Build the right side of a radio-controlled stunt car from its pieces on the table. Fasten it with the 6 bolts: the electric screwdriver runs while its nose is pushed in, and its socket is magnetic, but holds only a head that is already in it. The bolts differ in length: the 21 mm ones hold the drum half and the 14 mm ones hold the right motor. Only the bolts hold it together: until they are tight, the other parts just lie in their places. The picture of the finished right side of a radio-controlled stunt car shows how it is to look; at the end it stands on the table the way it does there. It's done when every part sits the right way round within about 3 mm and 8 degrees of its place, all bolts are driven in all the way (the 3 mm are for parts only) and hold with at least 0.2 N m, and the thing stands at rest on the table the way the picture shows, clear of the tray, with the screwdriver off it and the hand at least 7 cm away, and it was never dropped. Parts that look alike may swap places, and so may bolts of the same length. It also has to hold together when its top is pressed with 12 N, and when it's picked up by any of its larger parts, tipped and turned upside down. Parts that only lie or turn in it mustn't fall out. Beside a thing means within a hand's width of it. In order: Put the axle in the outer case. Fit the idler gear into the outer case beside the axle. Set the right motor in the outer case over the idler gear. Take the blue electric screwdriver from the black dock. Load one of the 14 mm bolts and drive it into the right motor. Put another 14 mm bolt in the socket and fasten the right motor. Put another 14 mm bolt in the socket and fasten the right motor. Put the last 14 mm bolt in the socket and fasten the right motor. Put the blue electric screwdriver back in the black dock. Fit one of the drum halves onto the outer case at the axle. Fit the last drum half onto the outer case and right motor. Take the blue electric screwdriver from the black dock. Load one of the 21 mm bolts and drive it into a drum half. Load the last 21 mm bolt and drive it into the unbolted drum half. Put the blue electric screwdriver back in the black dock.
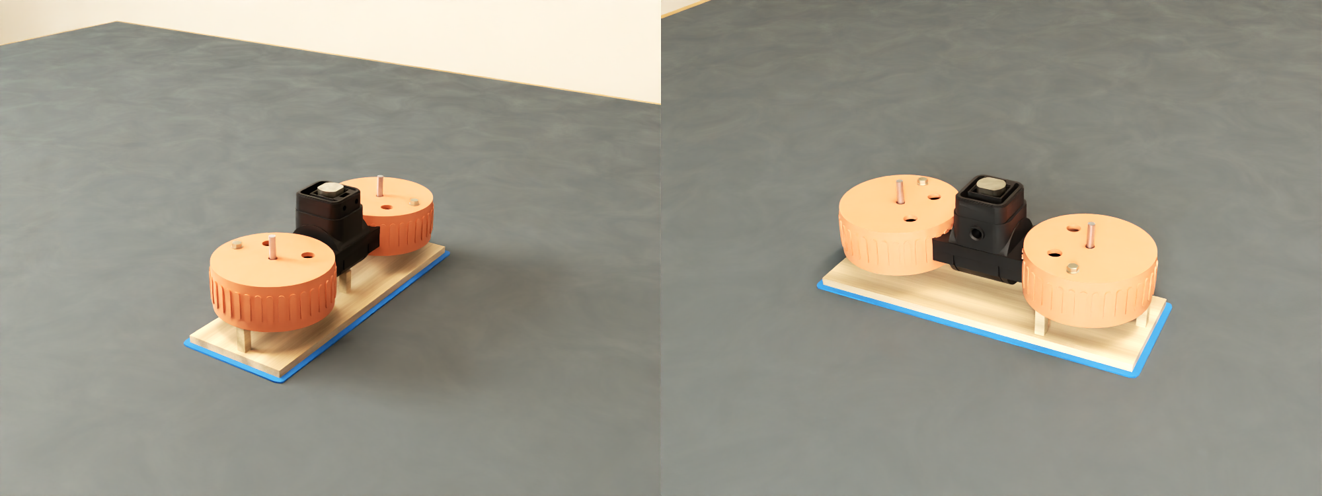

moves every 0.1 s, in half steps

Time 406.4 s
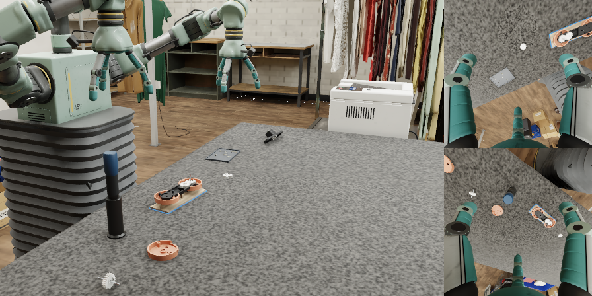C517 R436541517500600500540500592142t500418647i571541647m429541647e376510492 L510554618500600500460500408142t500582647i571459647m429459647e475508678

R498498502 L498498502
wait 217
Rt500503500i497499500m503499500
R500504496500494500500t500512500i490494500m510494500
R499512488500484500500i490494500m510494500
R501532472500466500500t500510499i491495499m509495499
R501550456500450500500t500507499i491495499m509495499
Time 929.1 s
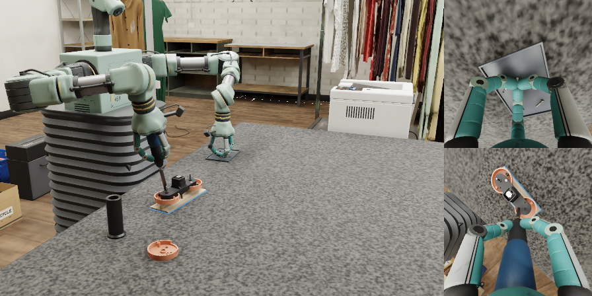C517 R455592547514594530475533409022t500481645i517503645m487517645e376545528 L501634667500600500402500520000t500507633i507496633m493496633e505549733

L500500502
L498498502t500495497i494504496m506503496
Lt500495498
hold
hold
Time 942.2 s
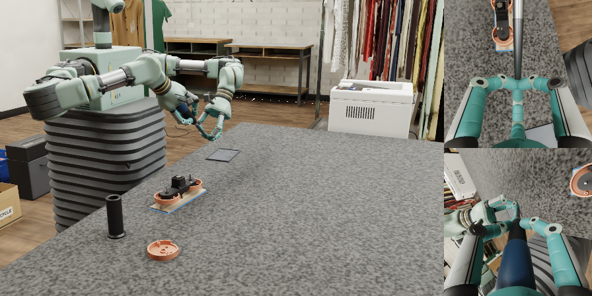C517 R474575594544570557417556495022t500481645i516503645m487517645e387549529 L488601616466582453406471516000t500507633i507496633m493495633e506553714

R489480491498496496500 Lm506504496
R489478489495488491500
R487478489486476479500 Li495503497
R487480489479462470500 Lt500496497i494504496
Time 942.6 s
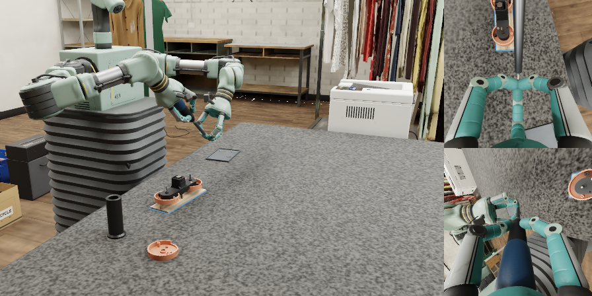C517 R472573592544569557421560488022t500481645i516503645m487517645e385549529 L488601616467582453406471516000t500507633i507496633m493496633e506553714

R487482491474454463500
R489484493471452461500
R492486497476458466500
R492488499481468474500
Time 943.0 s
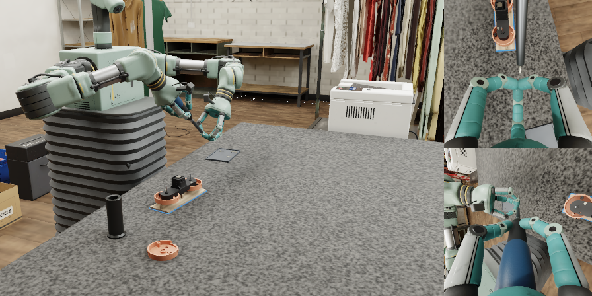C517 R471571591543569558440570462022t500481645i516503645m487517645e383548528 L488601616467582453406471516000t500507633i507496634m493496633e506553714

hold
hold
hold
hold
hold
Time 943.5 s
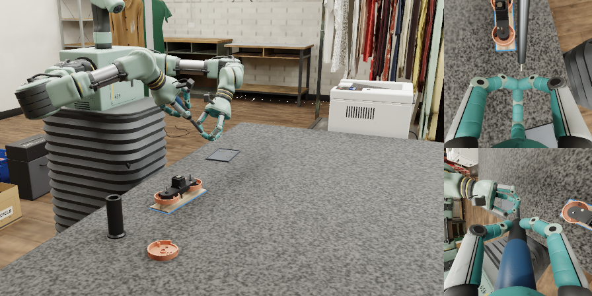C517 R470570591543569558446572456022t500481645i516502645m487517645e383548528 L488601616467582453406471516000t500507633i507496634m493496633e506553714

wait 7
Rt499523487
Rt499523487
Rt499523487
Rt499523487
Rt499523487
Rt499523487
Rt499523487i471490480
Rt499523487
Rt499523487
Rt499523487 L498498504
R496492498498500500500t499523487 L501502510502502496500t500498498i497502497m503502497
R493486493496500500500t499523487 L506506519503506492500t500503498i502499498m498499498
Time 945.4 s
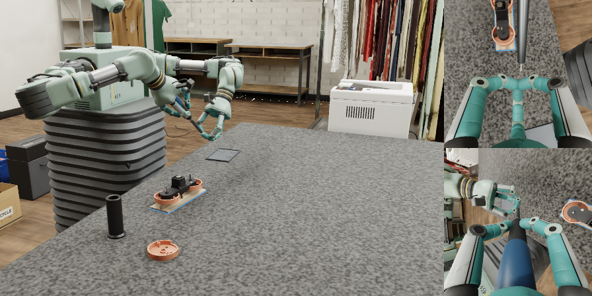C517 R470570591543569558446572456022t500481645i516502645m487517645e383548528 L488601616467582453406471516000t500507633i507496633m493496633e506553714

R494484483491498507500t499523487 L512516539506510485500t500507499i505497499m495497499
R497484474484496516500t499523487 L521524558511516477500t500507500i505497500m495497500
R506494467473492527500t499523487 L529536579516522468500i504497501
R514502462460490539500t499523487 L537544592522528461500
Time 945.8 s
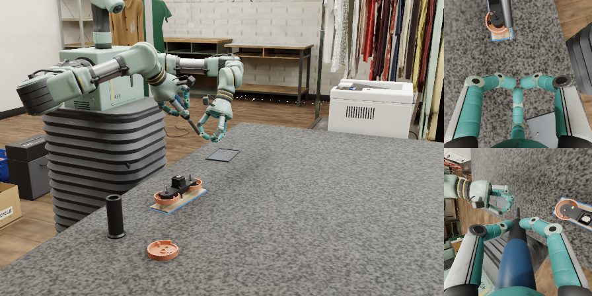C517 R470569587538575554442565450022t500481645i516502645m487517645e385545529 L491605623472587460405480522011t500514633i511494633m489493633e506550718

R524514461449488550500t499523487 L542552604526532459500
R532522460444486557500t499523487 L544554608528534459500m499500500
R536528464440486559500t499523487 L543554612530536460500
R536534466442486559500t499523487 L541554612532538460500
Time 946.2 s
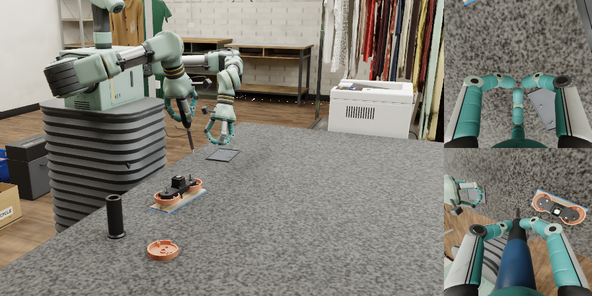C517 R473573581516592537434537435022t500481645i516502645m487517645e403534534 L497612637485595474406495535012t500515633i512493633m488493633e506545723

R531540472447488550500t499523487 L539552612534538462500
R524544477456490541500t499523487i471490481m524472478 L536552609534538464500
R516544484469492528500t499524487 L533548597533534470500
R509540491480496518500t499524487 L528542583529530475500
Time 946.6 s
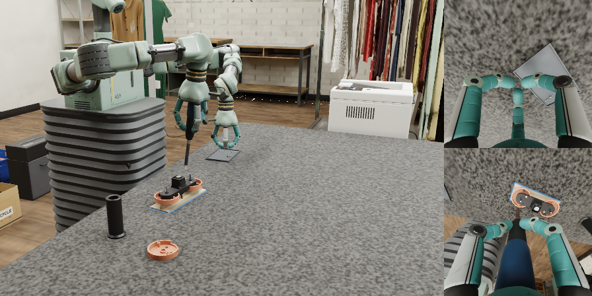C517 R477581575487599510434498425021t500481645i516502645m487516645e419526544 L505622656503600494417505555013t500515633i512493633m487493633e506541727

R504532496t499524487m524473478 L521532564524522481500
R500524498t499524487i472490481 L515522545517514486500
Rt499524487 L509510525
Rt499524487 L504504514
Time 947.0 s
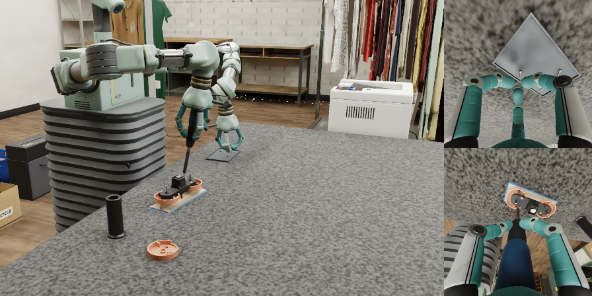C517 R478585574482598505435492425021t500481645i516502645m487516645e422527546 L508627665511599504423506564013t500515633i512493633m487493633e505539727

Rt499524486 L501500506502502498500
Rt499524486
Rt499524486
Rt499524486
Rt499524486
Rt499524486
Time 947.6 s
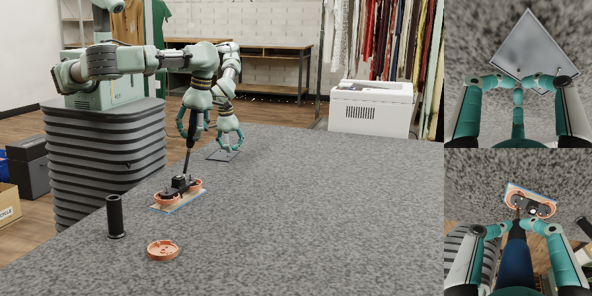C517 R478586574482598505435492425021t500481645i516502645m487516645e422527546 L508627666512599505424506564013t500515633i512493633m487493633e505539727

Rt499524486
Rt499524486
Rt499524486
Rt499524486
Rt499524487
Rt499524487
Rt499524487i472490482
Rt499524486
Rt499524486
Rt499524487
Rt499524487
Rt499524486
Rt499524486
Rt499524486i473491482
Rt499524486
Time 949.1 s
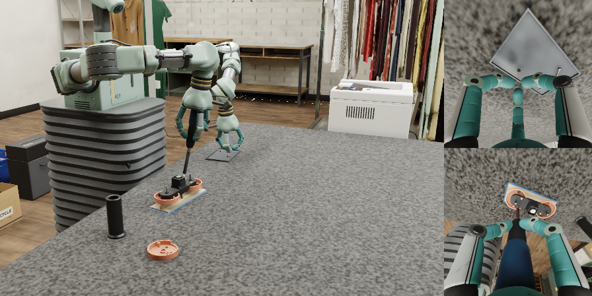C517 R478586574482598505435492425021t500481645i516502645m487516645e422527546 L508627665512599505424506564013t500515633i512493633m487493633e505539727

Rt499524486m525473478
Rt499524486
Rt499524486
Rt499524486
Rt499524486
Rt499524486
Rt499524486
Rt499524486
Rt499524486
Rt499524486
Rt499525486
Rt499525486
Rt499525486
R498498502t499524486
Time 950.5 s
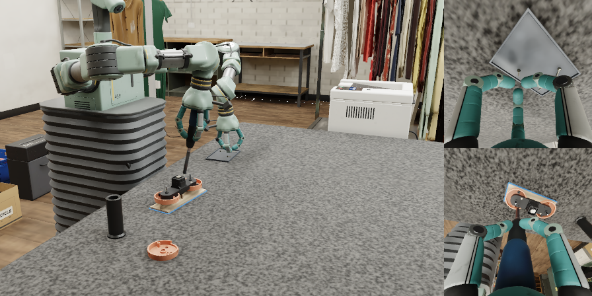C517 R478586574482598505435492425021t500481645i516502645m487516645e422527546 L508627665512599505424506564013t500515633i512493633m487493633e505539727

R496504500t499525486
R496508498t499525486
R496512498t499525486
R496510498t499525486
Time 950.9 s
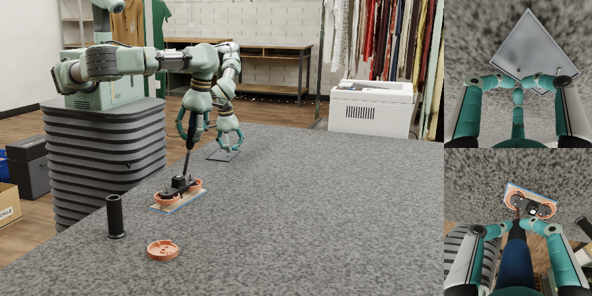C517 R478587574482598505435492425021t500481645i516502645m487516645e422528545 L508627666512599505424506564013t500515633i512493633m487493633e505539727

R498508500t499525486
Rt499525486i474491483
R498500500t499525486
R498500502t499525486m524473478
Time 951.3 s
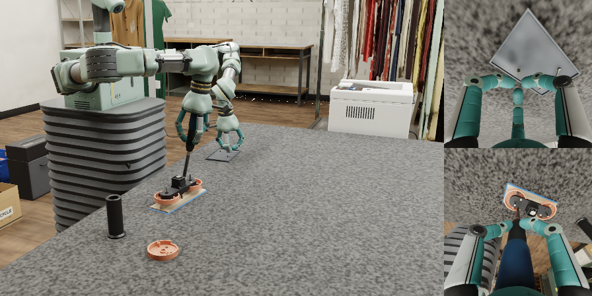C517 R478588574482598505435492425021t500481645i516502645m487516645e422529545 L508627666512599505424506564013t500515633i512493633m487493633e505539727

Rt499525486
R500498502t499525486
Rt499525486
R500496500t499525486
Rt499525486
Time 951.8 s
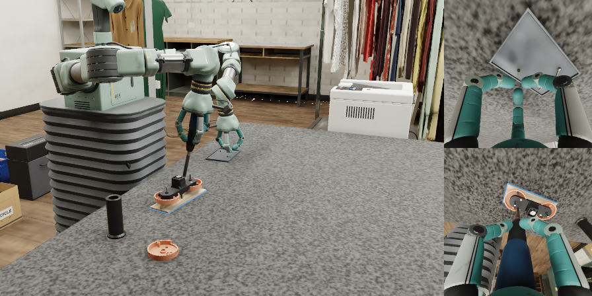C517 R478588574482598505435492425021t500481645i516502645m487516645e422529546 L508627666512599505424506564013t500515633i512493633m487493633e505539727

R500496500t499525486
Rt499525486
R500496502t499525486m525473478
R500494502t499525486
Rt499525486
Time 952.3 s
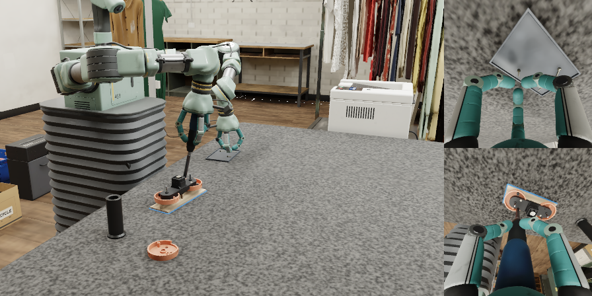C517 R478589573482598505435492425021t500481645i516502645m487516645e422529546 L508627665512599505424506564013t500515633i512493633m487493633e505539727

R500496502t499525486
R498496502500500496500t499525486
R492496503499500494500t499525486m524473478
R486496504497500490500t499525486
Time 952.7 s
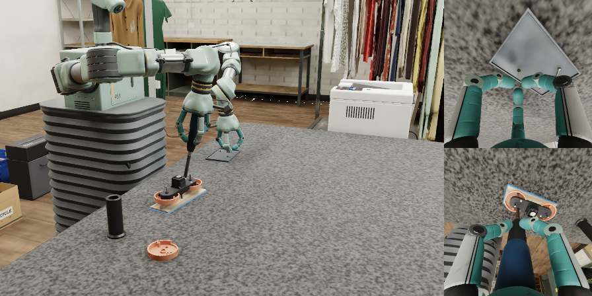C517 R478589574483598505435493424021t500481645i516502645m487516645e422529545 L508627665512599505424506564013t500515633i512493633m487493633e505539727

R482496504497500488500t499525485
R482496504497500488500t499525486
R482496504497500488500t499525486
R483496506497500488500t499525486
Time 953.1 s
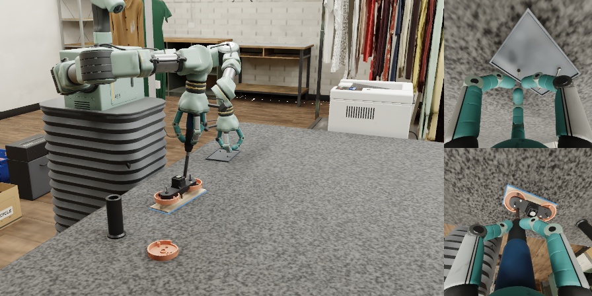C517 R476589574489599503435495425021t500481645i516502645m487516645e418530543 L508627665512599505424506564013t500515633i512493633m487493633e505539727

R483496506497500488500t499525486
R481496506499500488500t499525485
R481498506499500488500t499525485
R481498506499500488500t499525486i475491484
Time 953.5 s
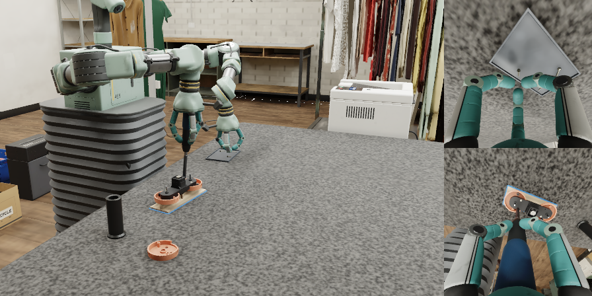C517 R474589575495600502434498425021t500481645i516502645m487516645e414530540 L508627666512599505424506564013t500515633i512493633m487493633e505539727

R481498506497500488500t499525486
R481498506497500488500t499525486
R483500506497500488500t499525486m525473478
R486500504t499525486
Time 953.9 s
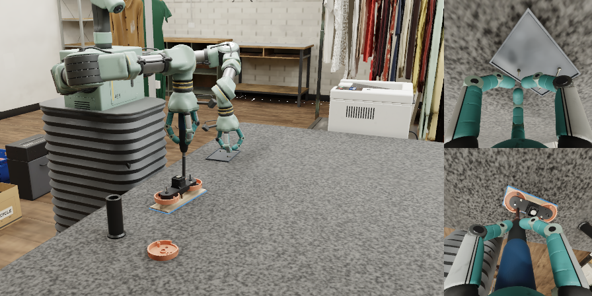C517 R471589575501600501434501425021t500481645i516502645m487516645e410532538 L508627665512599505424506564013t500515633i512493633m487493633e505539727

R492502503t499525486
R496502502t499525486
R496504502t499524486
Rt499525486m524473478
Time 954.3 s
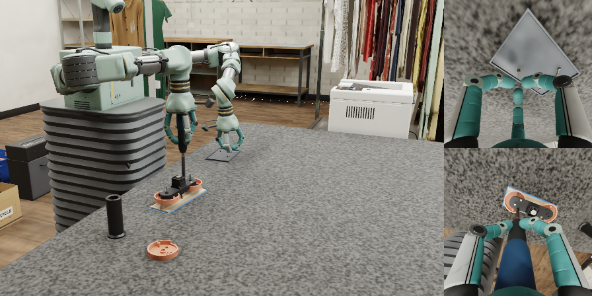C517 R471590575503600500434502425021t500481645i516502645m487516645e409532537 L508627665512599505424506564013t500515633i512493633m487493633e505539727

R498500502t499525486
Rt499525486
Rt499524486
Rt499525486
Rt499525485
Rt498525486
Rt498525486
Rt498525486e500478504
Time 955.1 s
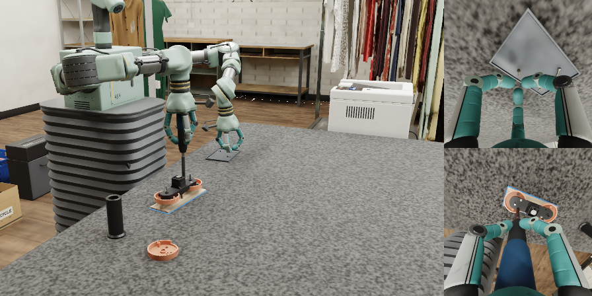C517 R471590575503600500434502425021t500481645i516502645m487516645e409532537 L508627665512599505424506564013t500515633i512493633m487493633e505539727

Rt498525486
Rt498525486
Rt498524486
Rt498525486
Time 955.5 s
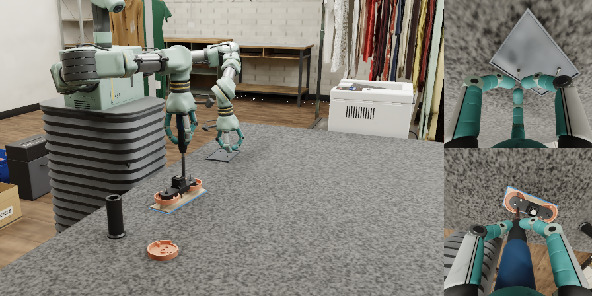C517 R471590575503600500434502425021t500481645i516502645m487516645e409529538 L508627666512599505424506564013t500515633i512493633m487493633e506539727

Rt498525486
Rt498525486
Rt498525486
Rt498525486
Rt498525486
Rt498525486
Rt498525486i476491485
Rt498525486
Rt498525486
Rt498525486
Rt498525486
Rt498525486i476492485
Rt498525486
Rt498525486
Rt498525486
Rt498525486
Rt498525486
Rt498525486
Rt498525486
Rt498525486
Rt498525486
Rt498525486
Rt498525486
Rt498525486
Rt498525486
Rt498525486m524472478
R498502500t498525486
R498508500t498525486
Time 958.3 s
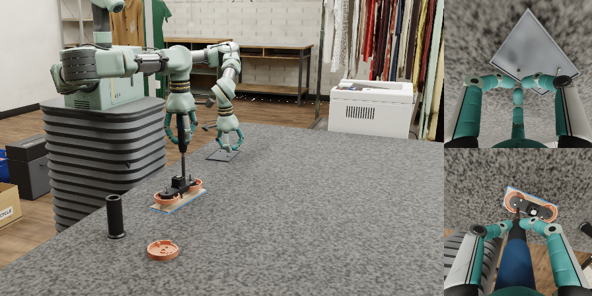C517 R471590575503600500434502425021t500481645i516502645m487516645e409529538 L508627666512599505424506564013t500515633i512493633m487493633e506539727

R498514500t498525486
R498520500t498524486
R498522500t498524486
R498524500t498525486i476492486
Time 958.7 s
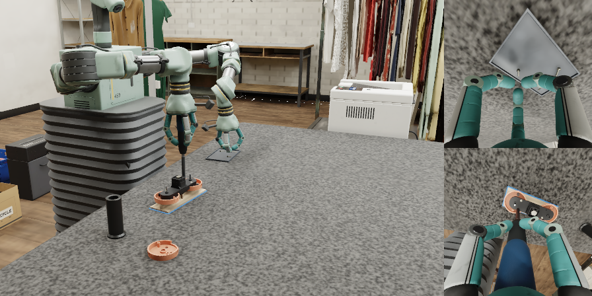C517 R471591575504600500434502425021t500481645i516502644m487516644e409530538 L508627666512599504424506564013t500515633i512493633m487493633e506539727

R498530500t498524487
R498532500i470490480m525476480
R498534500
R498536498
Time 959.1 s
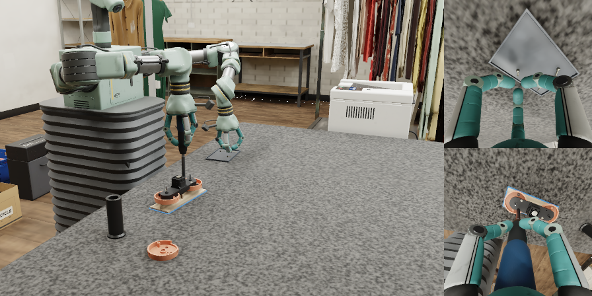C517 R471591576504600500434502425021t500482645i516502644m488517644e410530538 L508627666512599504424506564013t500515633i512493633m487493633e506539727

R498536498t500523487i471490480
hold
R498538496
hold
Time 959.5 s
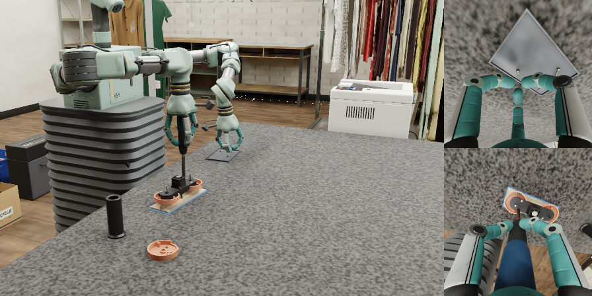C517 R471591576504600500434502425021t500482645i516502644m488518644e410530538 L508627666512599504424506564013t500515633i512493633m487493633e506539727

hold
hold
hold
R496538498
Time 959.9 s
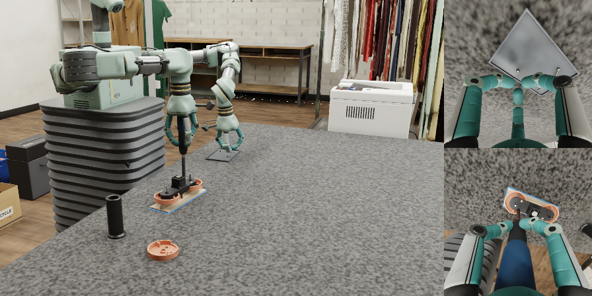C517 R471591576503600500434502425021t500482645i516502644m488518644e410530538 L508627666512599504424506564013t500515633i512493633m487493633e506539727

hold
hold
hold
hold
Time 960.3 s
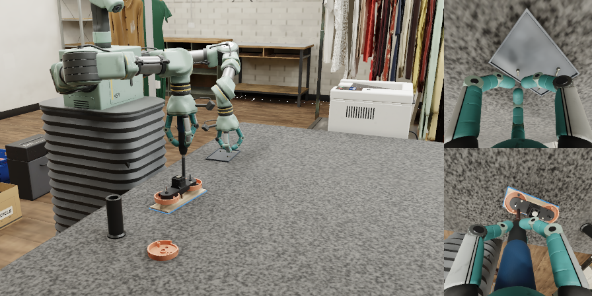C517 R471592576503600500434502425021t500482645i516502644m488518644e410530538 L508627666512599504424506564013t500515633i512493633m487493633e506539727

hold
R496538496
hold
hold
